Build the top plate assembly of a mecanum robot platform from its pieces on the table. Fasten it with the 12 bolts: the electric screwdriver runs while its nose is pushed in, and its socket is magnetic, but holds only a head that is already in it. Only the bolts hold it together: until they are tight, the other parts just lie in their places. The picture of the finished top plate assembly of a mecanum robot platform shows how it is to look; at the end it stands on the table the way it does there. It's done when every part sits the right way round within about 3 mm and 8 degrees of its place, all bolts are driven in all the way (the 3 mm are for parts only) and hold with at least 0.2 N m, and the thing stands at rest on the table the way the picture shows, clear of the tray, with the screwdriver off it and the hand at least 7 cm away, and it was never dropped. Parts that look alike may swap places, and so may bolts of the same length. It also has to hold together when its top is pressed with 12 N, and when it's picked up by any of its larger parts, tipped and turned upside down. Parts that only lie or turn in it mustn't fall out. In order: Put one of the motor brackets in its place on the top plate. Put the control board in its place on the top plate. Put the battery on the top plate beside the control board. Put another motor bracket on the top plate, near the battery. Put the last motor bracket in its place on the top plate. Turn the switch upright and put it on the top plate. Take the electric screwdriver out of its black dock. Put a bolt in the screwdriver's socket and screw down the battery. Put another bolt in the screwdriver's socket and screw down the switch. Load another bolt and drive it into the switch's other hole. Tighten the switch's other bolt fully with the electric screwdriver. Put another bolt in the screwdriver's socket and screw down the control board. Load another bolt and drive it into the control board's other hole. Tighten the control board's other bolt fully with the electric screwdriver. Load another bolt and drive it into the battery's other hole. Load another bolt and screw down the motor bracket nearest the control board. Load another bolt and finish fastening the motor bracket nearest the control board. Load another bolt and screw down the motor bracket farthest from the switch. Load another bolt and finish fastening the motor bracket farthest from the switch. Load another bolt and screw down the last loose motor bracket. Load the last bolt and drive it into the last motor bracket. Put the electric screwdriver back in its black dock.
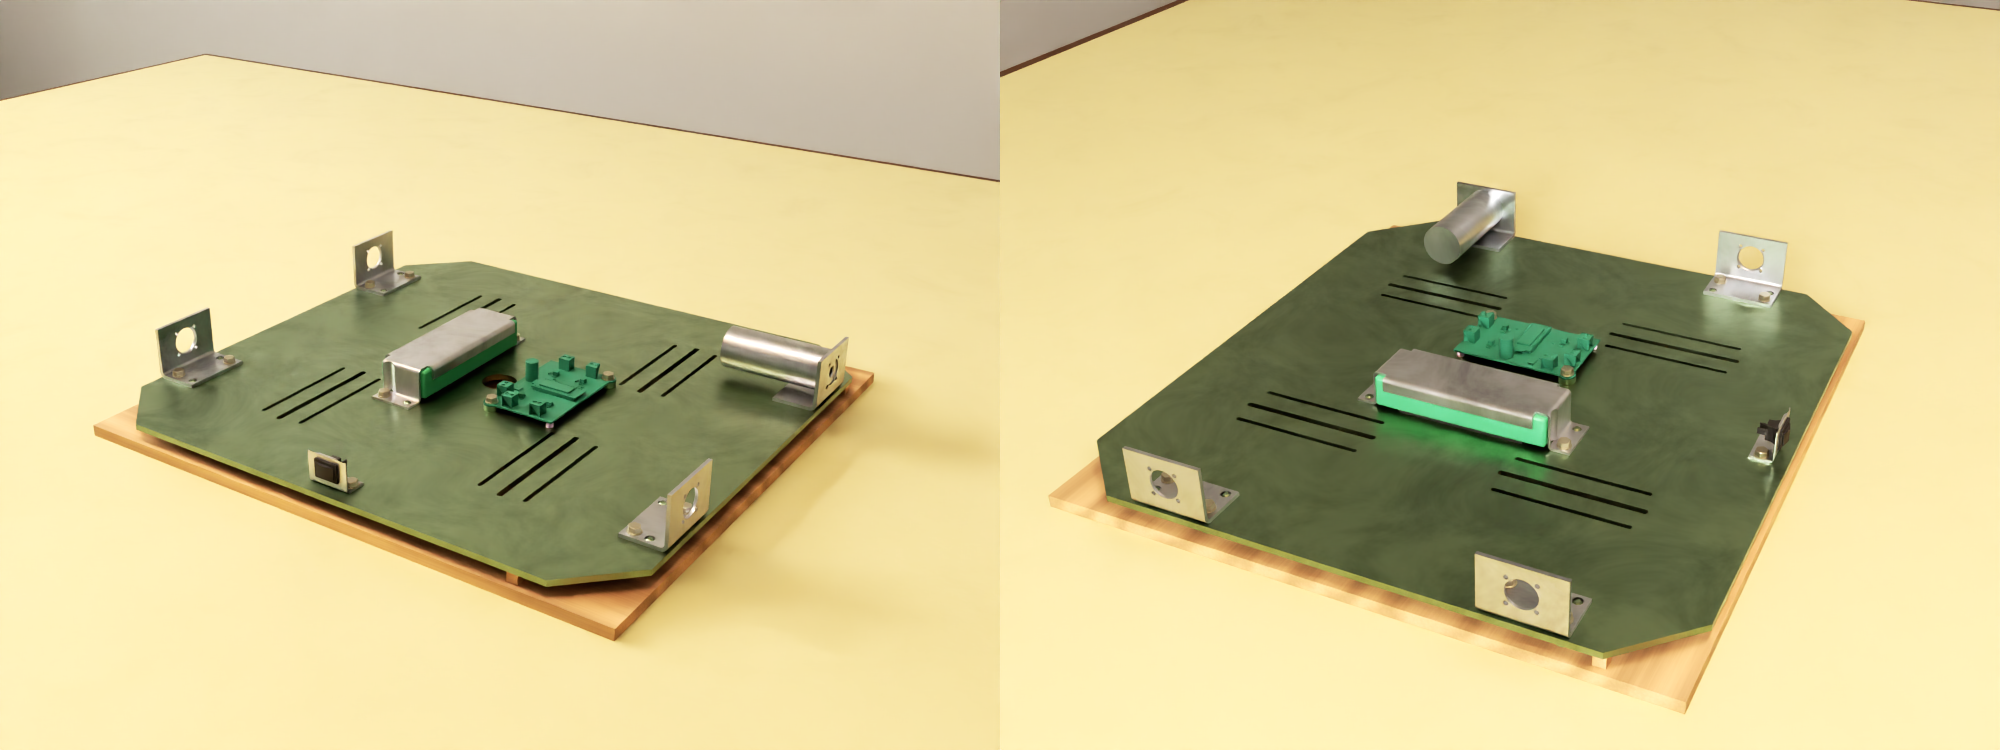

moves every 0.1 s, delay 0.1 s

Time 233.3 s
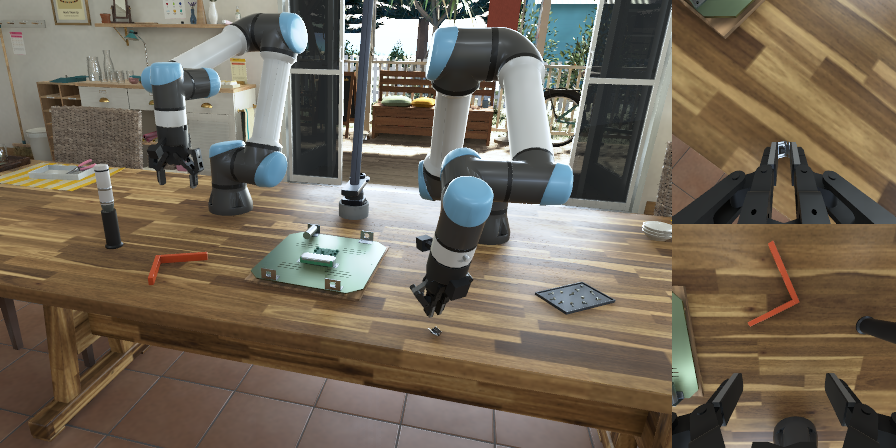C522 R397601559499600500403499525085 L551634464496593537593490534013

L499503500505517496500
L498502499505517496500
L499502498505517496500
L498502499506517497500
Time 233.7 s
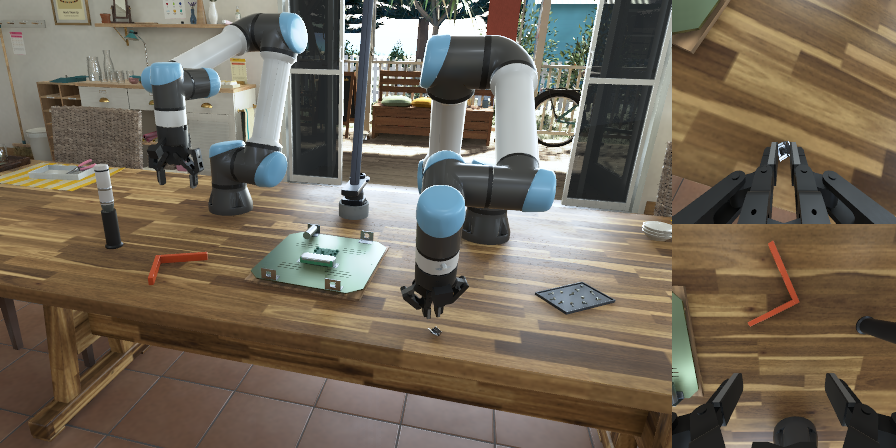C522 R396601559499600500403499525085 L550635464512590542598484507013

L498502499507517497500
L498502499506517497500
L498502499506517497500
L499502498507517497500
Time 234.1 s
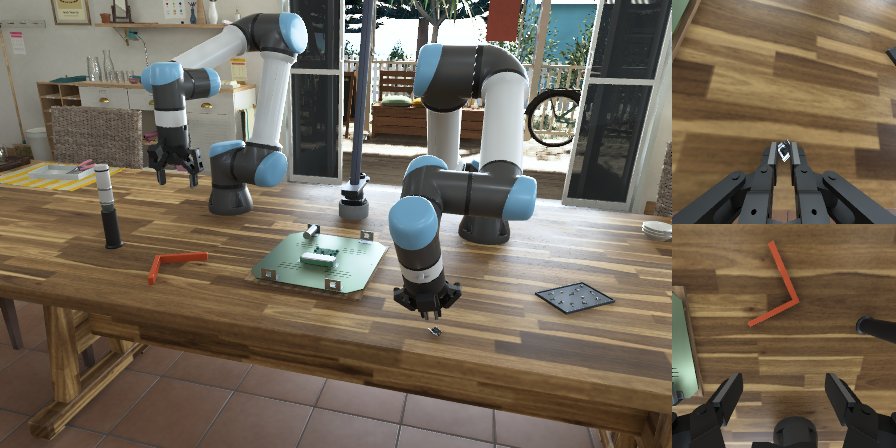C522 R397601559499600500403499525085 L550635463527585545596480481013

L499502498507517497500
L499502499508517496500
L498502500508517496500
L498503499508517497500
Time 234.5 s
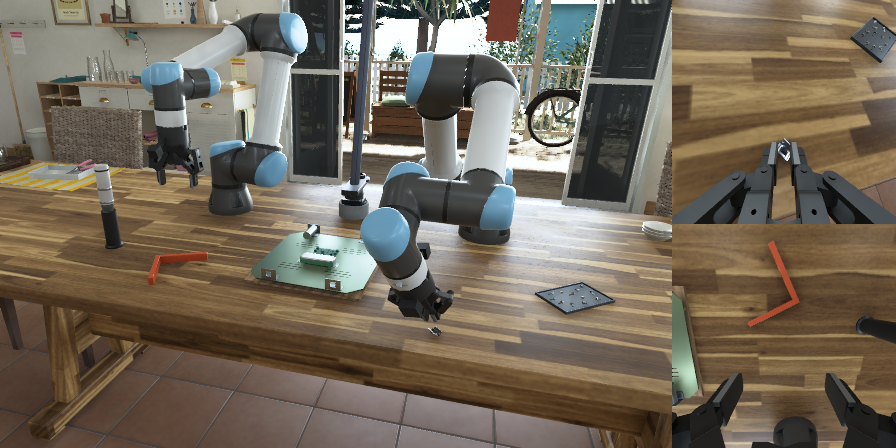C522 R396601559499600500403499525085 L549636462542579545587480455013

L498502498508516497500
L498502498509516497500
L498502499509516497500
L498503500509516497500
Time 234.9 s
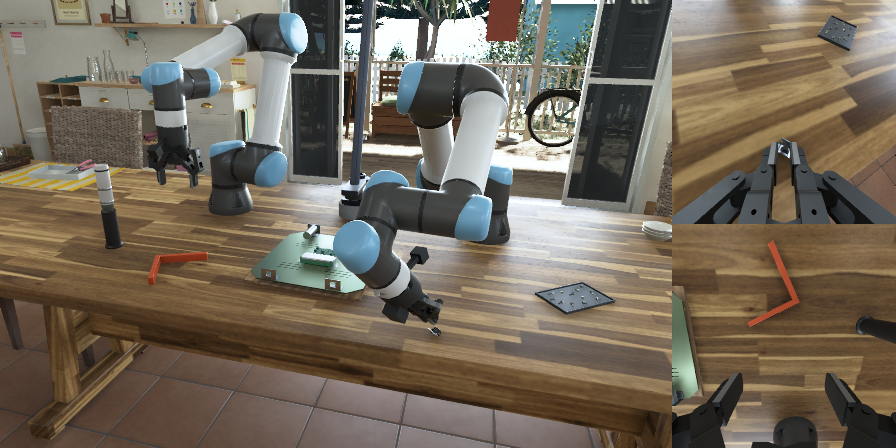C522 R396601559499600500403499525085 L548637461555572542572484433013

L498503499509516497500
L499502498509515497500
L498501499508513497500
L499501499508511497500
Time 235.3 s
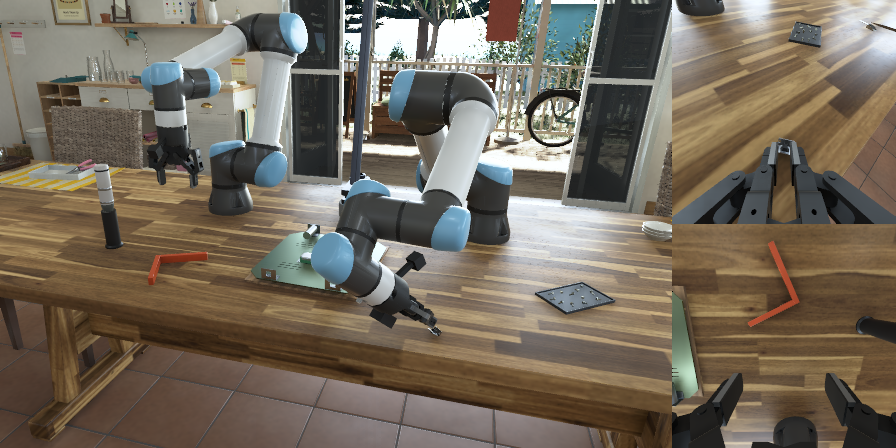C522 R396601559499600500403499525085 L547638461567564537554492416013

L499500499506509498500
L500501499504506499500
L500501500502503499500
L500500500501502499500
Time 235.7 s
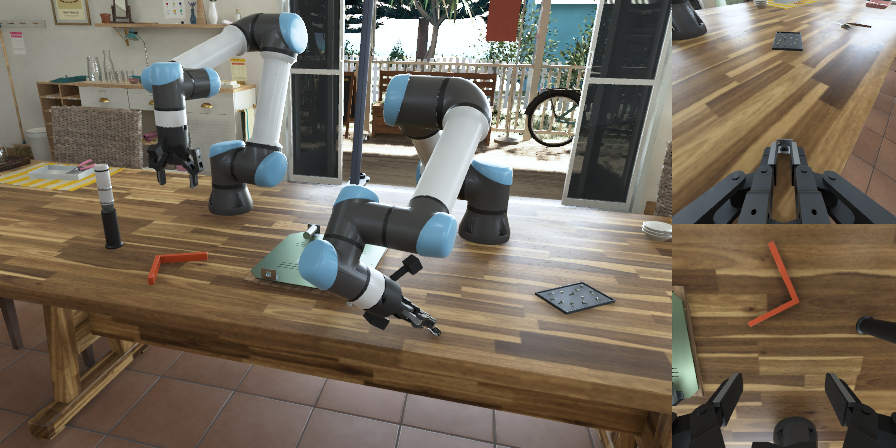C522 R396601559499600500403499525085 L547638461574559533542499409013

L500500500
hold
hold
hold
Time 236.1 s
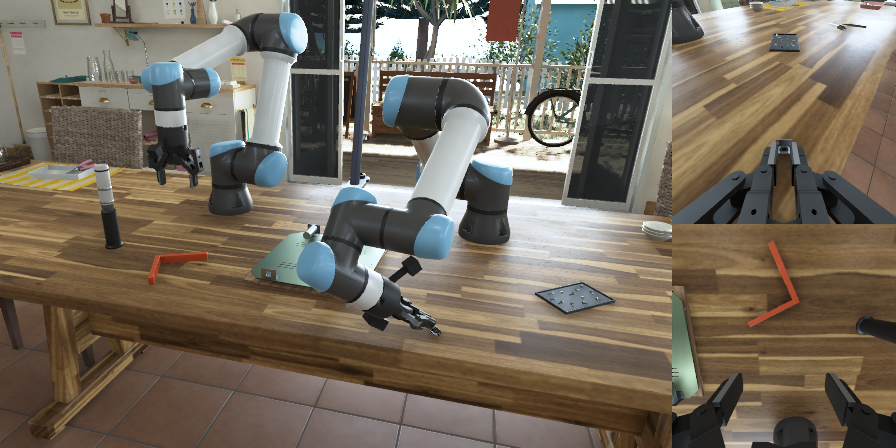C522 R396601559499600500403499525085 L547639461575558532540499408013

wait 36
L504503502501501500500
L509506505
L511507505
L509505504
L506504502
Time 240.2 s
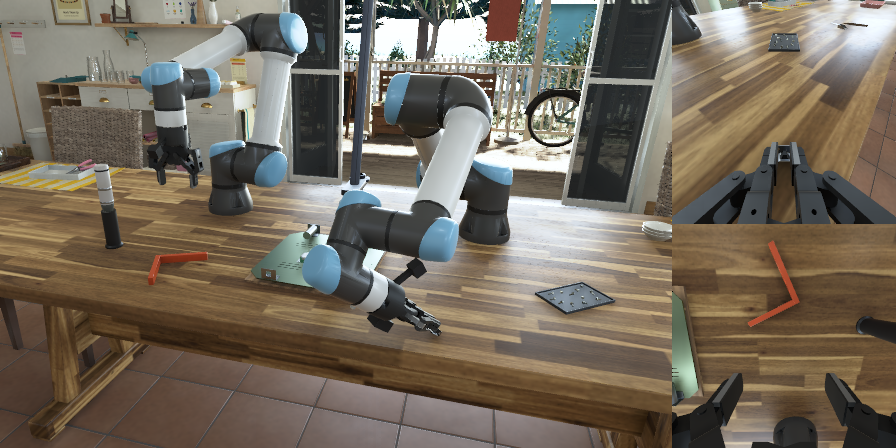C522 R396601559499600500403499525085 L550641462575557532540500408013

L504503501
hold
hold
L500500501
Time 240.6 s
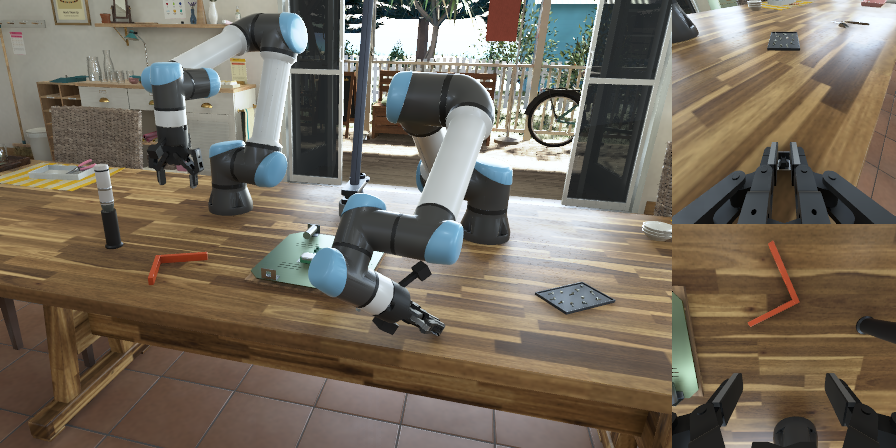C522 R396601559499600500403499525085 L552642463575557532540500408013

hold
hold
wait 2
L500500500500500500487
hold
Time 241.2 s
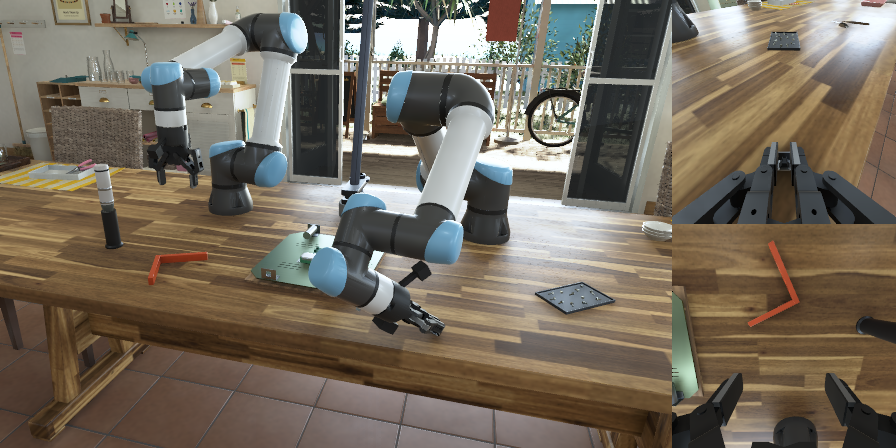C522 R396601559499600500403499525085 L552642463575557532540500408013

hold
hold
hold
hold
hold
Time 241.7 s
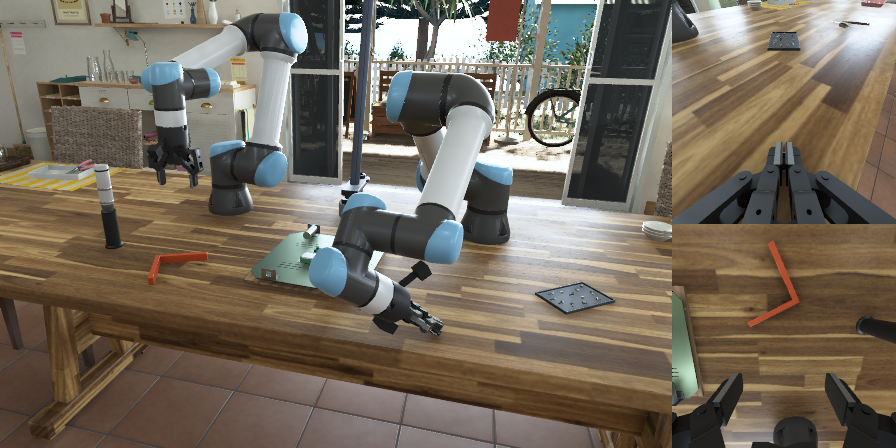C522 R396601559499600500403499525085 L552642463575557532540500408003

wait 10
R497498500 L500497500
R490493502 L500489500
R481487503 L499482501498499500500
R472482505 L497479505494496500500
R465479506 L496481511491494500500
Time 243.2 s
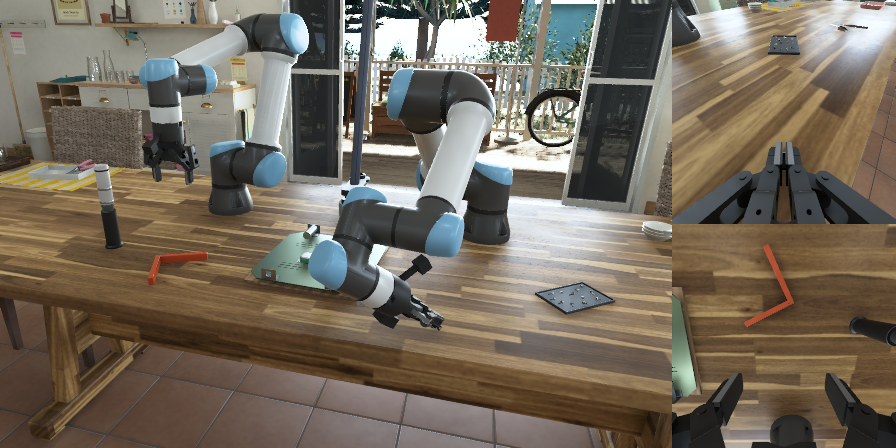C522 R392598560499600500403499525085 L552638463575558532540499408003

R463477507 L495489514488491500500
R462477507 L494498515486489500500
R460480507 L493501516486489500500
R457485508 L493501516486489501500
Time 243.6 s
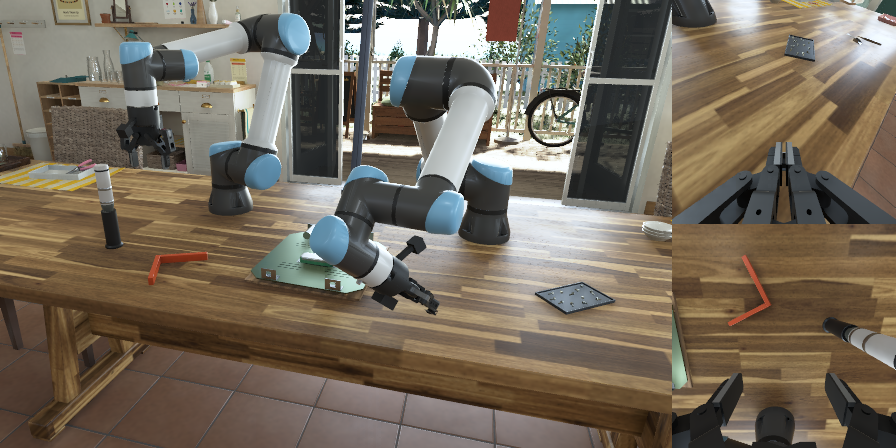C522 R377588563500600500403500525085 L550633469571563531551483416003

R456490509 L493500515486489501500
R457493509 L492500515486488501500
R463496507 L492500516486488501500
R471498505 L492500517486488502500
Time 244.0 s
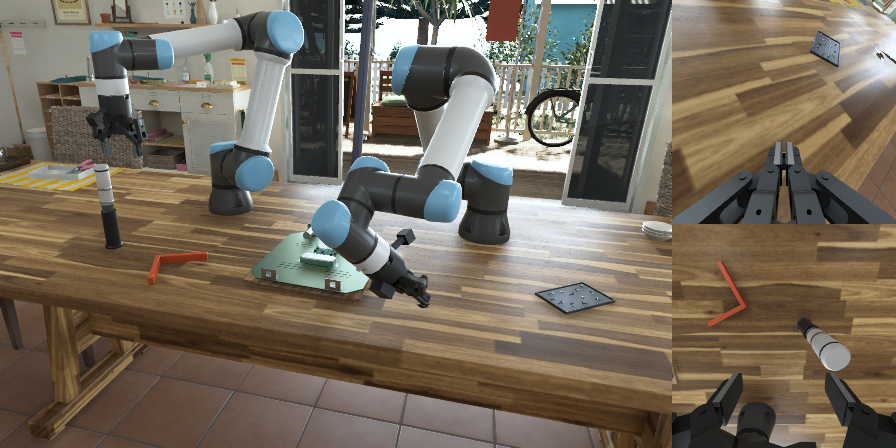C522 R358583566500600500403500525085 L547633476566569528564467431003

R479499504 L492500516486487502500
R485499503 L493499516487487502500
R490498502 L494500517487487502500
R493499501 L493500518487486502500
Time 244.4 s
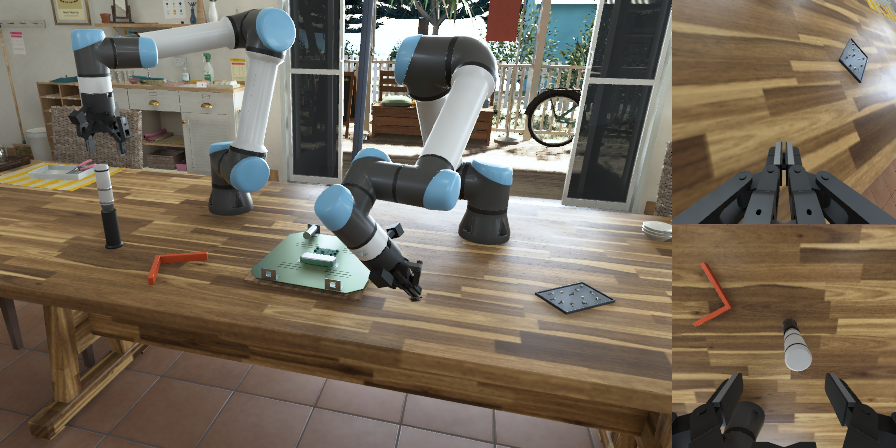C522 R348582568500600500403500525085 L543633483560576525576456452003

R496500501 L493500517488486502500
R497500501 L493500516488487503500
L494500516488486503500
L494500517489486503500
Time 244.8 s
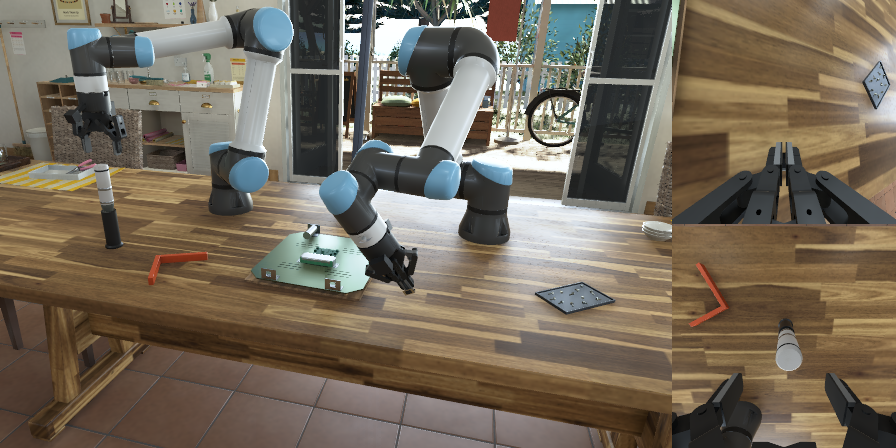C522 R345582569500600500403499525085 L540634490553582522585452478003

L493500518489486503500
L492500517490485503500
L492500516490485503500
L492500517490485504500
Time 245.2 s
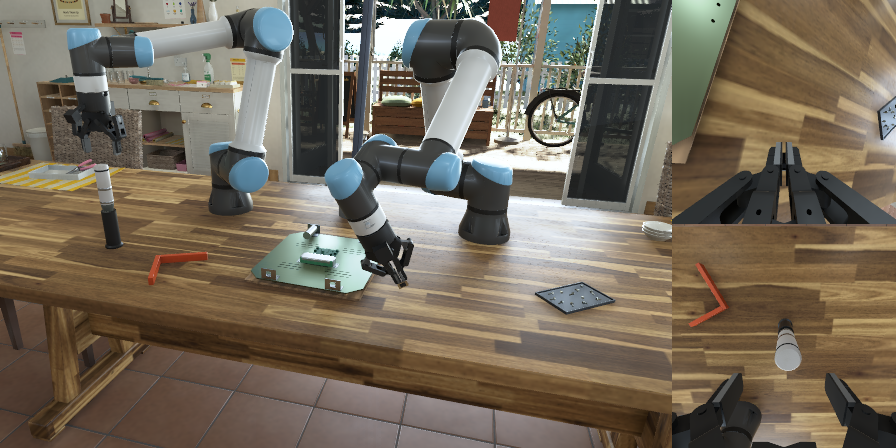C522 R345582569499600500403499525085 L537634498545587518588453505003

L492501518490485504500
L492501517491485504500
L493501517491484505500
L493500517492484505500
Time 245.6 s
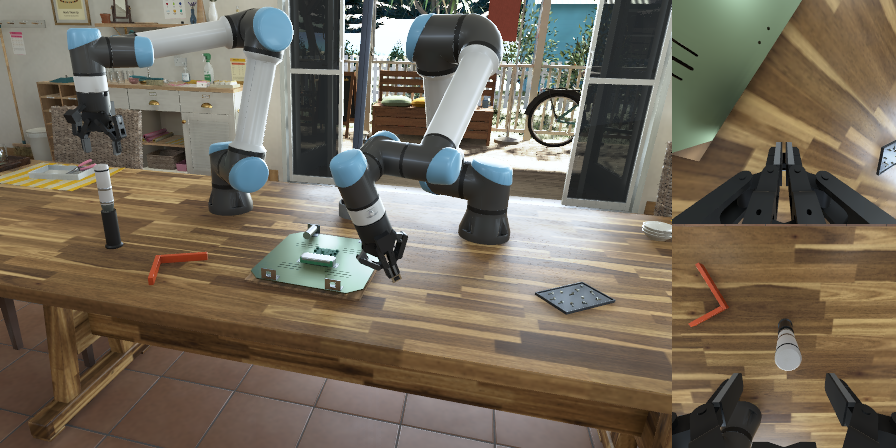C522 R345582569499600500403499525085 L534634505537592514586461531003

L493499518492484505500
L493500518493484505500
L493500518493484505500
L492501518493484506500
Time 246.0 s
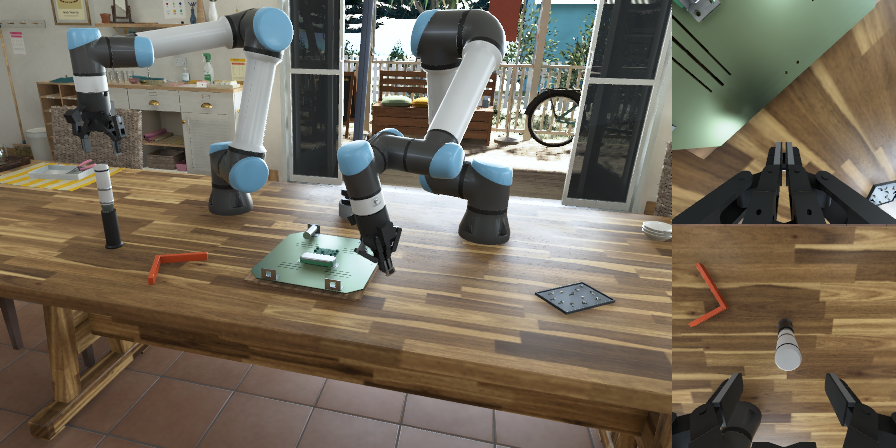C522 R345582569499600500403499525085 L531634513527596510578472555003

L492501517493484506500
L492500518494483506500
L493500518495484506500
L492499519496484507500
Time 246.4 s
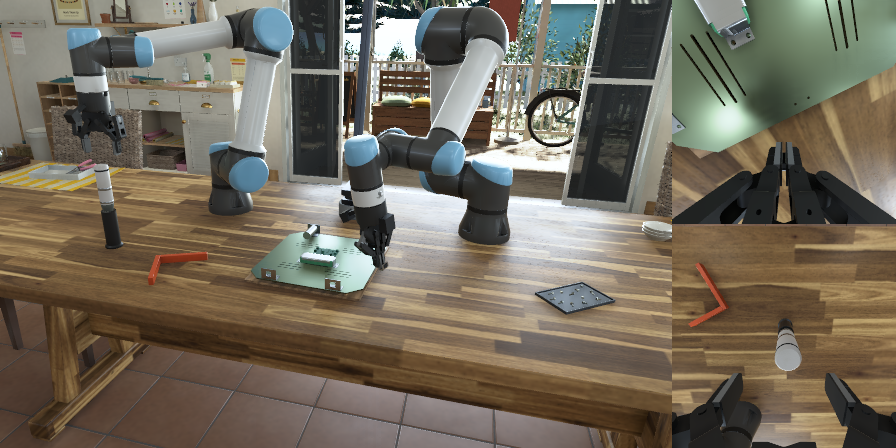C522 R345582569499600500403499525085 L527634520517598506563484576003

L492500519496483507500
L492500517496484506500
L493500515497486506500
L494501513498488506506
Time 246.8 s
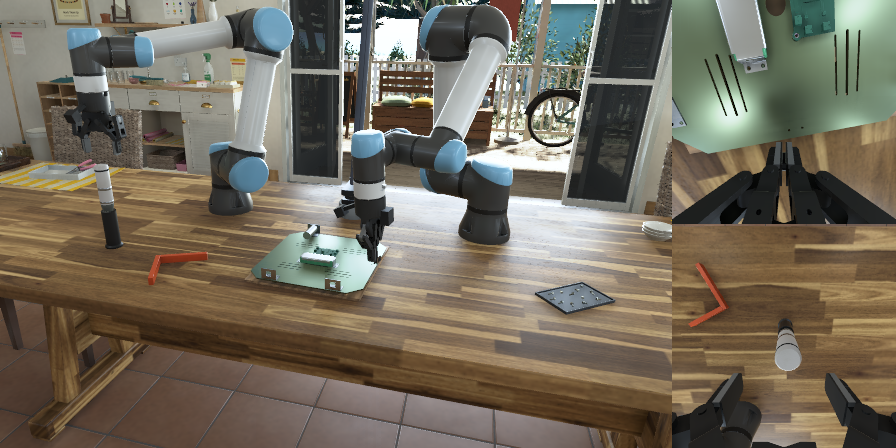C522 R345582569499600500403499525085 L523634528507600502544495590003

L496503510499491504500
L497504507499494503500
L499505504
L499506501
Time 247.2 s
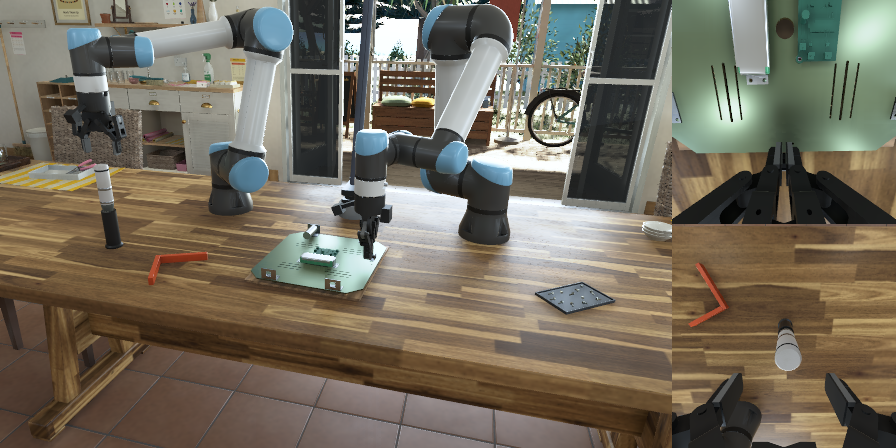C522 R345582569499600500403499525085 L521635533500600500531500595003

L500505500500500500500
L500503500
hold
hold
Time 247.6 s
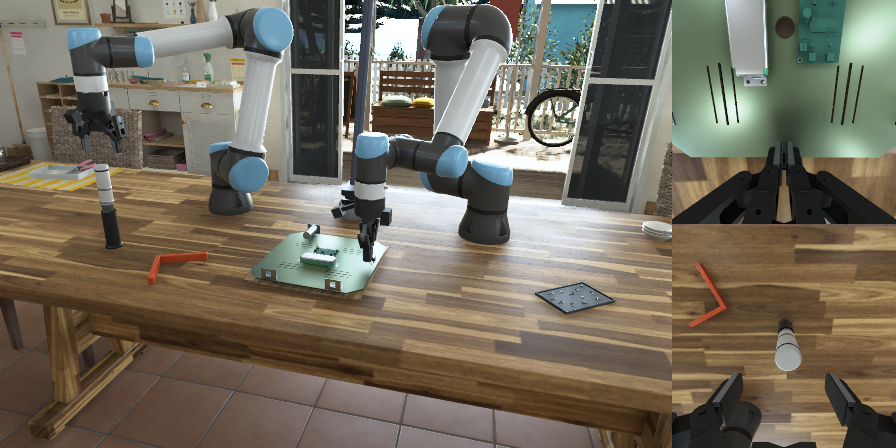C522 R345582569499600500403499525085 L521637533499600500530500595003

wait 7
L500503500
L499506501
L499506501
hold
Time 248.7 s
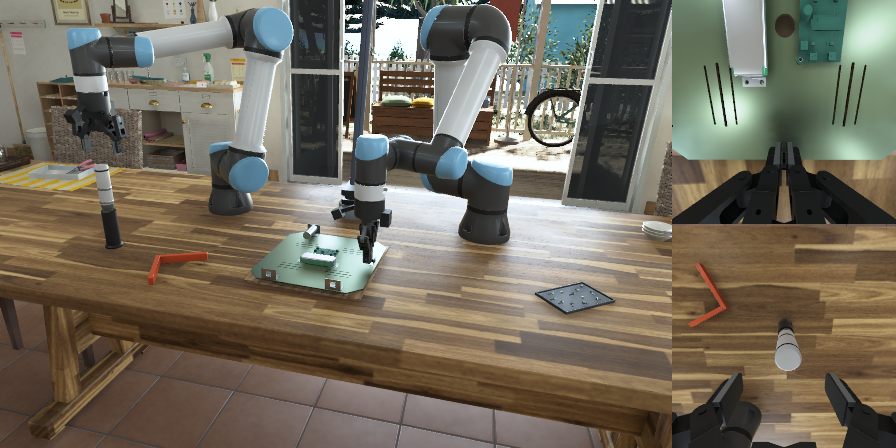C522 R345582569499600500403499525085 L521639533500600500530500595003

L500502500
L500502500
L500502501
hold
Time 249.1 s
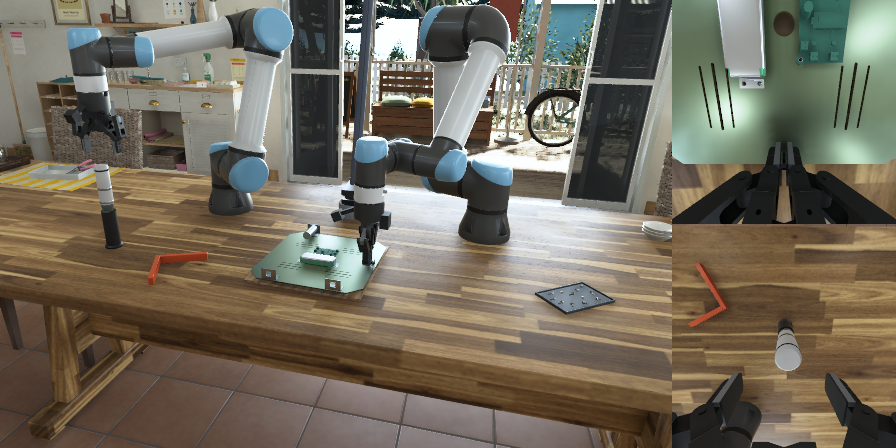C522 R345582569499600500403499525085 L521640533500600500530500595003

L500501500
hold
hold
L500501500500500500514
L500501500500500500509
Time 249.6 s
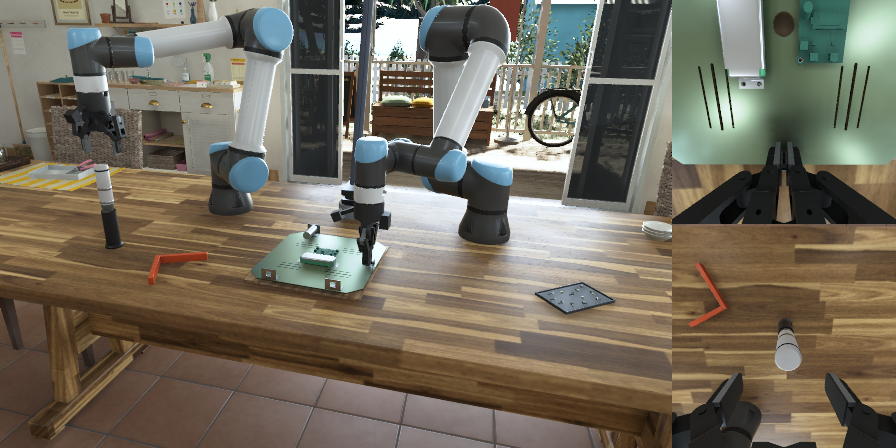C522 R345582569499600500403499525085 L521640534500600500530500595013

hold
hold
hold
hold
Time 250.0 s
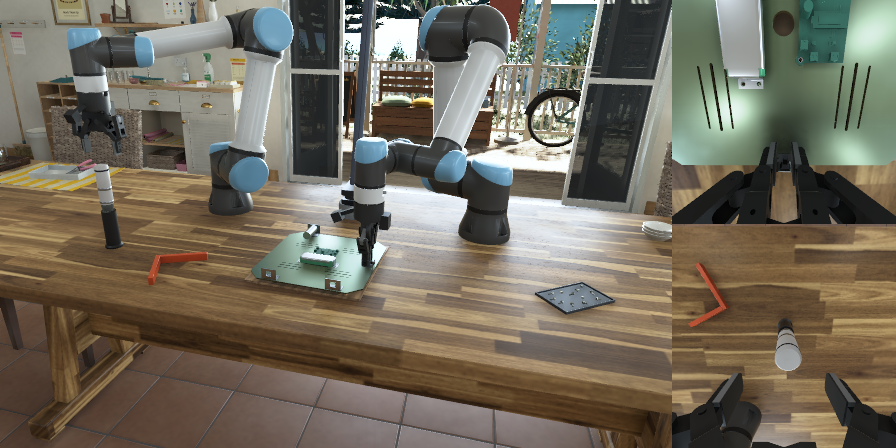C522 R345582569499600500403499525085 L521640534500600500530500595015

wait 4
L500501500
hold
L500501500
hold
hold
L500500500
L500499500
L500498500
L500497500
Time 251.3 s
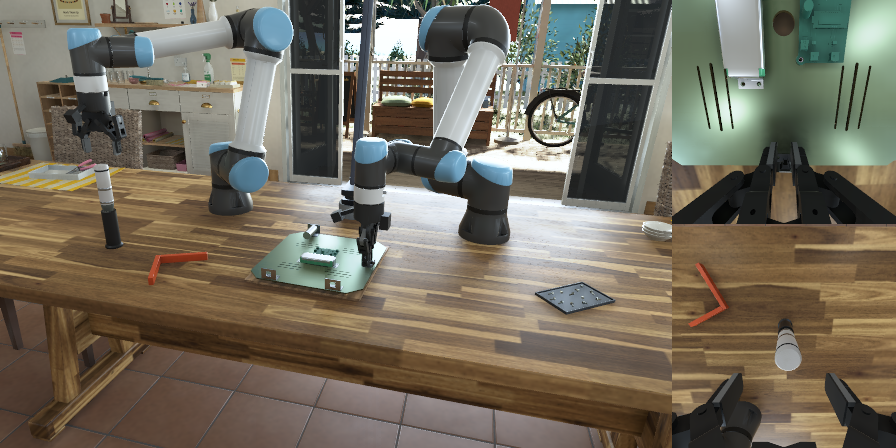C522 R345582569499600500403499525085 L521640534500600500530500595015

L499495500
L499493500500500500525
L499491500
L500489500
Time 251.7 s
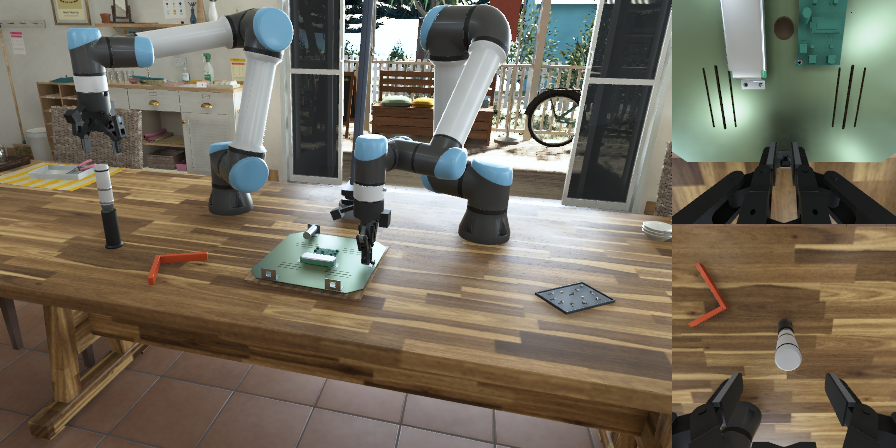C522 R345582569499600500403499525085 L521638534499600500530500595025

L501488500
L501487500
L500491500
hold
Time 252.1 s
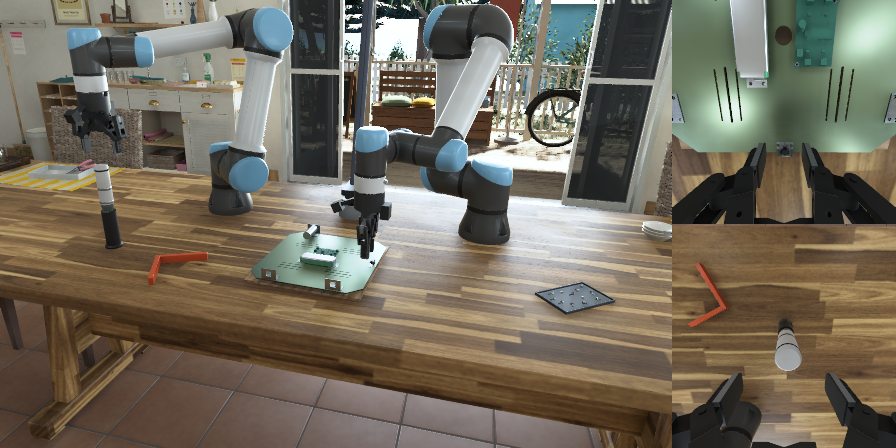C522 R345582569499600500403499525085 L521632534499600500530501595040

hold
hold
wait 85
R500502499500500500477 L501497500500500500540
R498510498 L502488499500500500540
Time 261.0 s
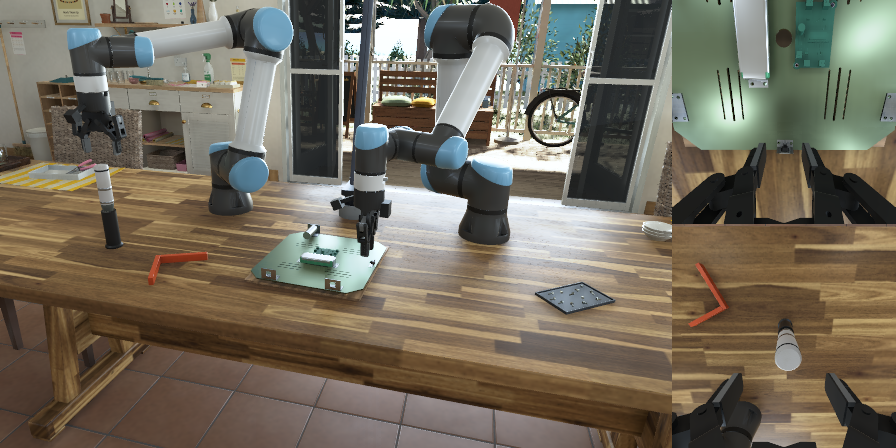C522 R345582569499600500403499525085 L521632534500600500530500595040

R495518497 L507481497500501500540
R495522498 L524485492500505500519
R496522498 L540495488500509500500
R499519499 L546502486500511500500
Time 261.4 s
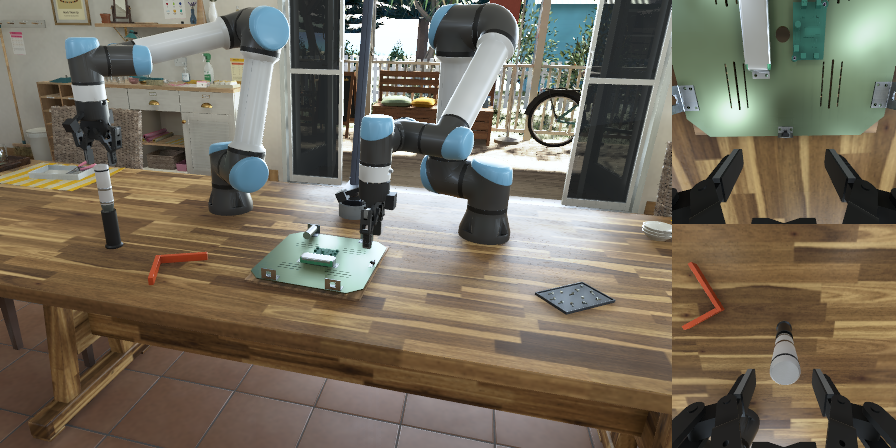C522 R344588568500600501403500525062 L526626532499600500533501594085

R501514500 L548504485500512499500
R501509500 L549504485500512499500
R500507500 L550504485500511499500
R500505500 L550504485500511499500
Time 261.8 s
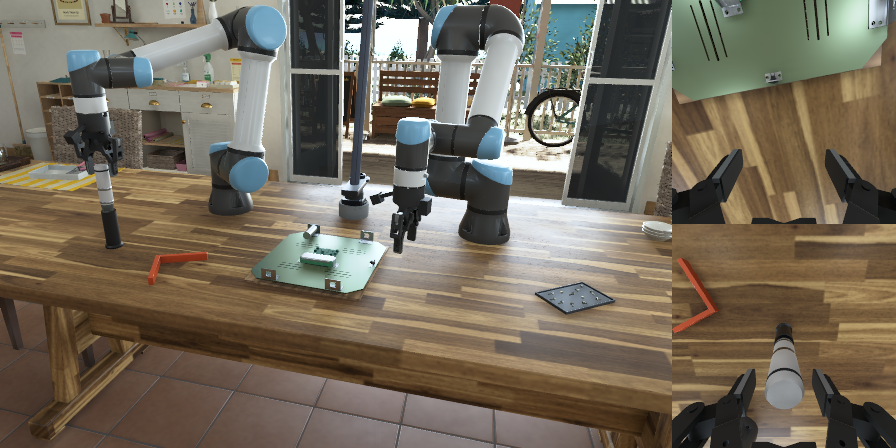C522 R344595567500600500403500525062 L546627526499600500549501587085

R500503500 L549505485500511499500
L549504486500511499500
L548504486500511498500
L548504485499512498500
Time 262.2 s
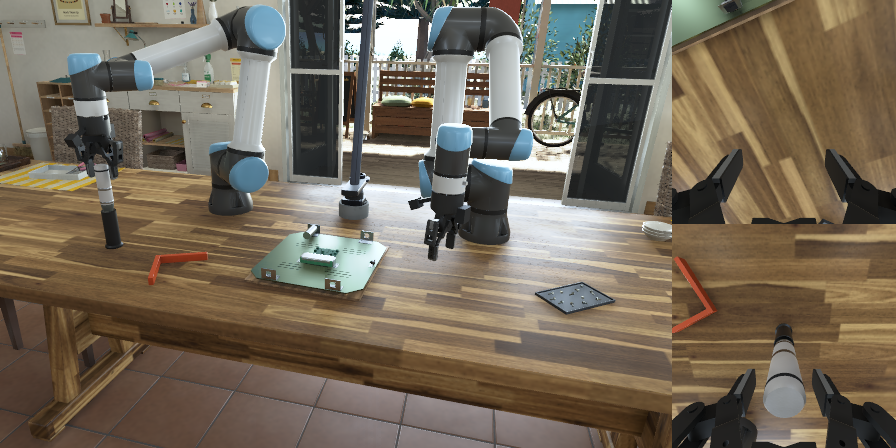C522 R344596567500600500403500525062 L568629520498600500563501578085

L549505486500512499500
L548504486500511499500
L548504485500511499500
L548505485499511499500
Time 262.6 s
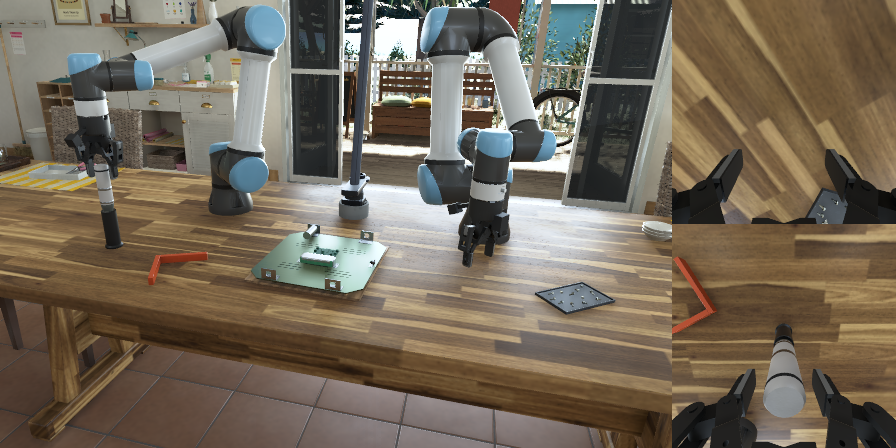C522 R344596567499600500403499525062 L588631514499600500575501566085

L549505485499512499500
L549505485500512498500
L550504485500511498500
L550503485500511499500
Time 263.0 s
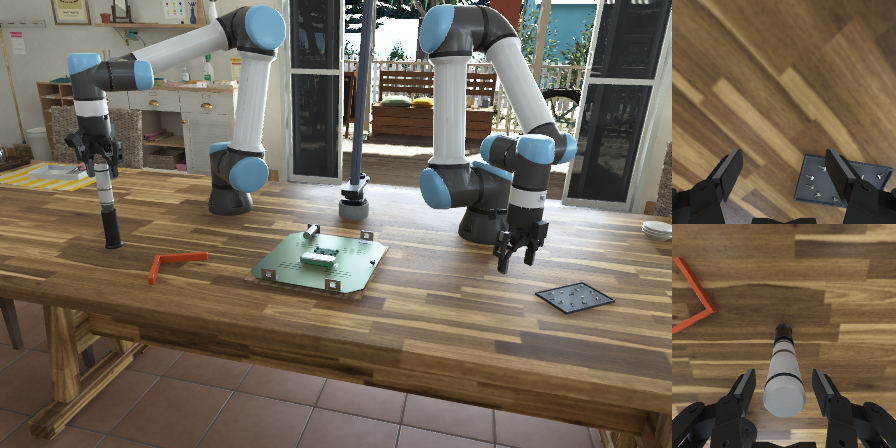C522 R344596567499600500403499525062 L609633508499600500586501552085

L548502485500511499500
L545502485500510499500
L541502485500509499500
L532502488499507499500
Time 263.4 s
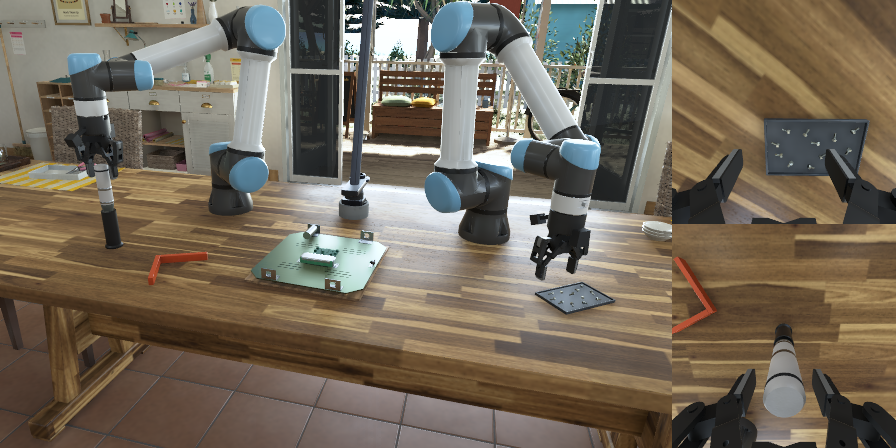C522 R344596567499600500403499525062 L630634502499600500593501537085

L521502493499505499500
L514502495500504499500
L508502497
L505501498500501499500
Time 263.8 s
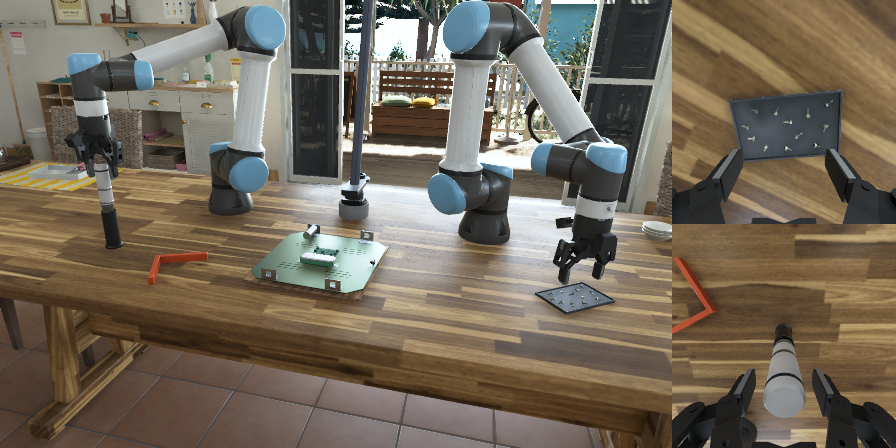C522 R344596567499600500403499525062 L641635498500600500596500529085

L504500499
hold
hold
hold
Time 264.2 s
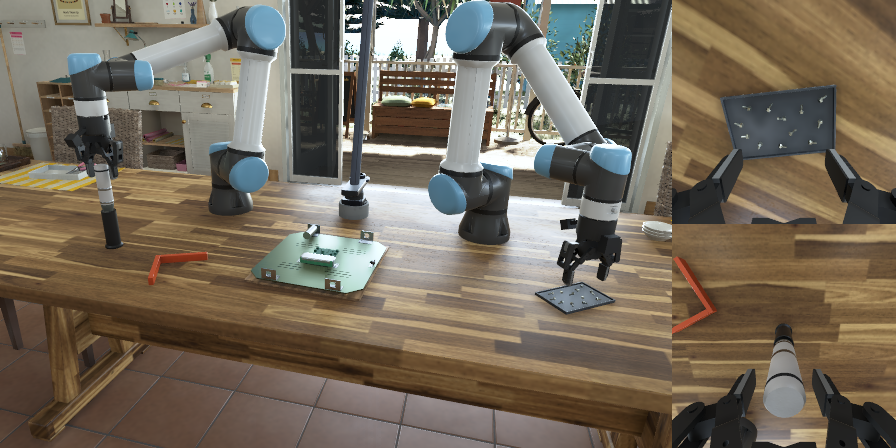C522 R344596567499600500403499525062 L642635498500600500596500528085

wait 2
R500500499500500500461
hold
R500500500
hold
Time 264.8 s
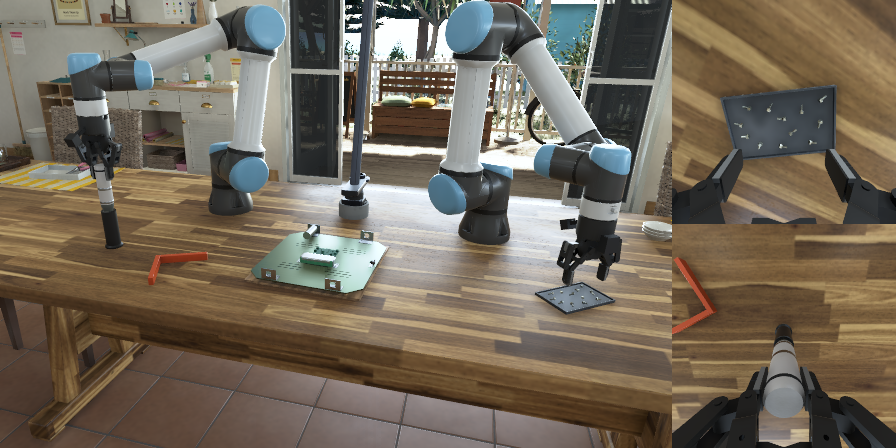C522 R344596567499600500403499525035 L642635498500600500596500528085

hold
hold
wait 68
L503501501500501500460
L511502503500503500460
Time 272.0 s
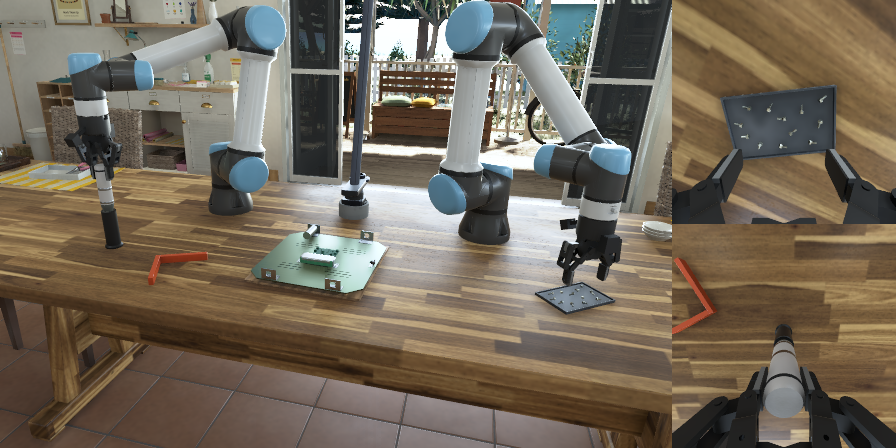C522 R344596567499600500403499525035 L642635498500600500596500528085

L519504505500505500460
L521505506500506500460
L518504505500505500467
L513502503500504500500
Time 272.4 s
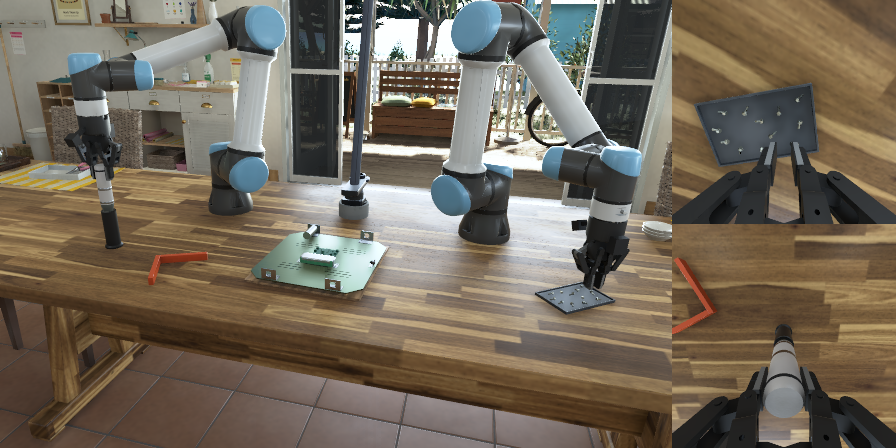C522 R344596567499600500403499525035 L651637500500600500598500520010

L508501502
L505501502500501500500
L503501501
hold
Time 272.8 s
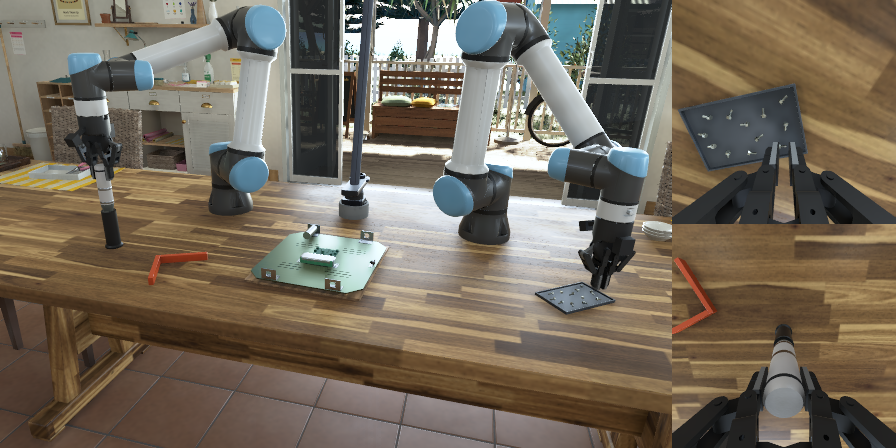C522 R344596567499600500403499525035 L653637501500600500598500518010

hold
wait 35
L500501500500501499503
L500505503500501499503
L500510505500501500494
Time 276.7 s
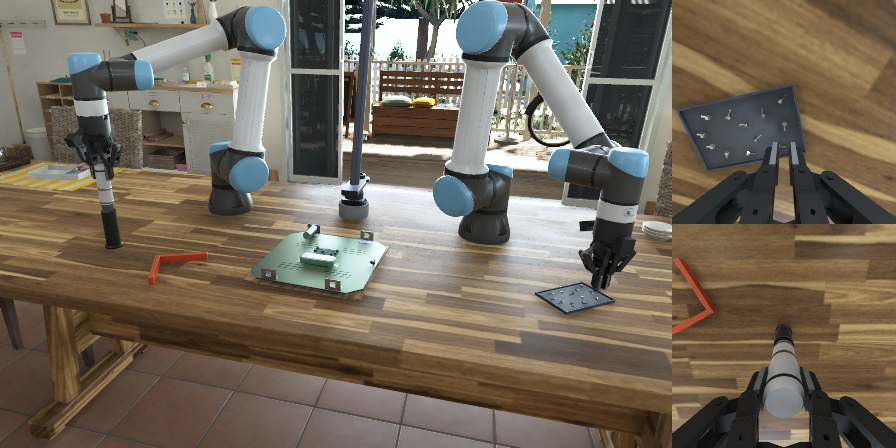C522 R344596567499600500403499525035 L653638501500600500598500517014

L499511505500501500500
L499509503
L500506501
L500505501
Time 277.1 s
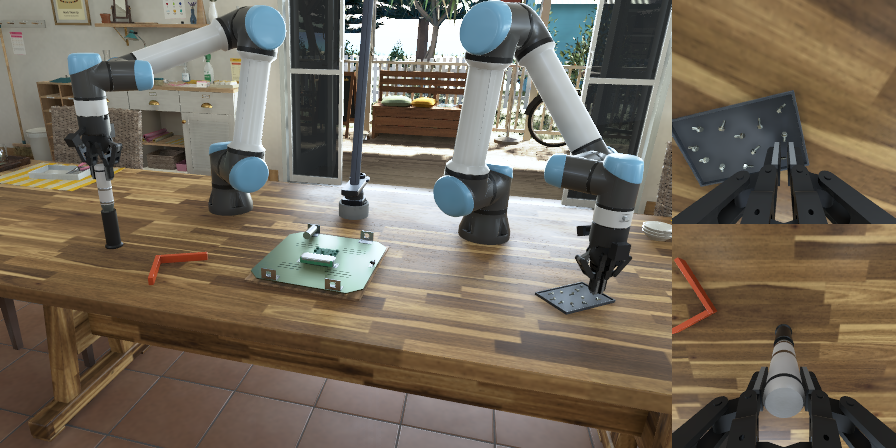C522 R344596567499600500403499525035 L653642503501600500599499516007

L500504501
L500504501
L500503501
hold
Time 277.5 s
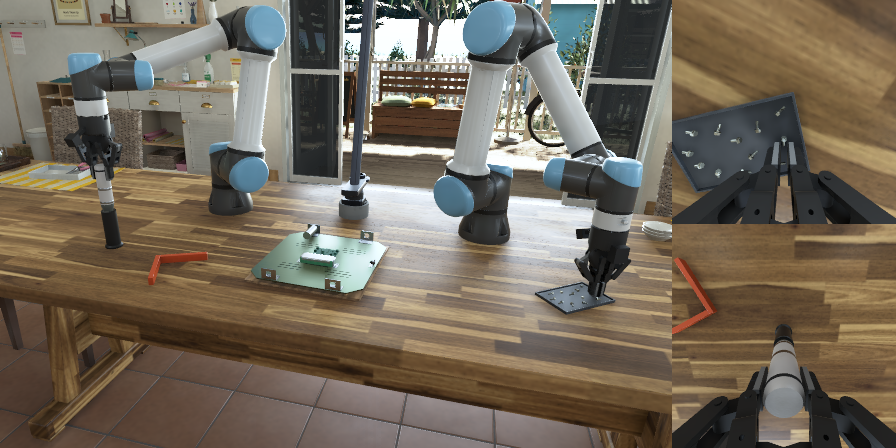C522 R344596567499600500403499525035 L653643503501600500599499516007

hold
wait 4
L500500500500500500493
hold
hold
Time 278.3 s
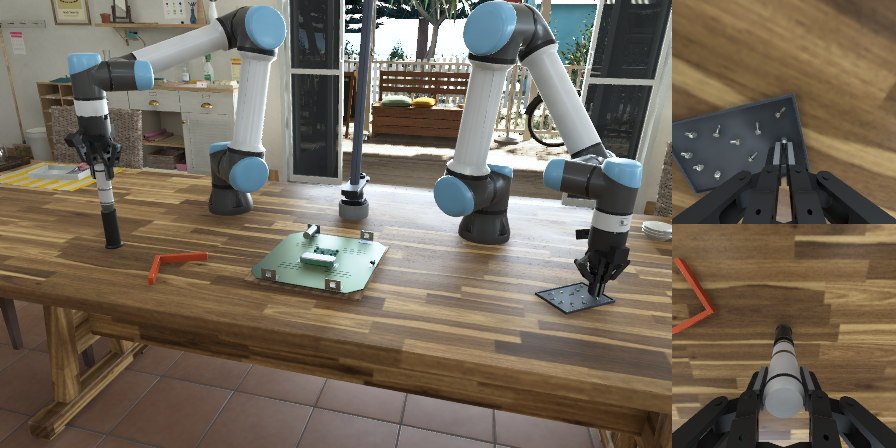C522 R344596567499600500403499525035 L653644503501600500599499516002

hold
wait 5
L500499500
L500496500
L500494500
